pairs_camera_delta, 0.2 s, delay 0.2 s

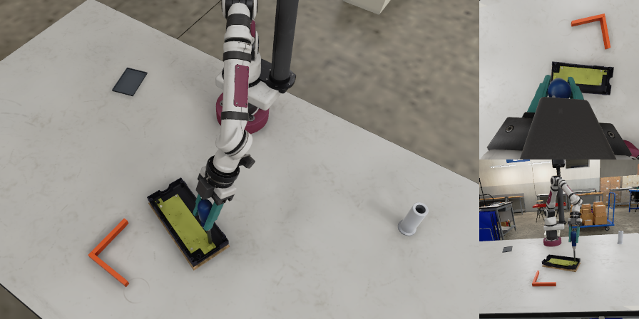R -84 135 1001, -30 70 64, -58 -67 46, 35. Camera 1086, 0 -56 -83

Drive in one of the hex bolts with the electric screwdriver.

position x=+2 y=+0 z=+3 rotation rx=-0.6 ry=-0.3 rz=+0.2 grip=-34
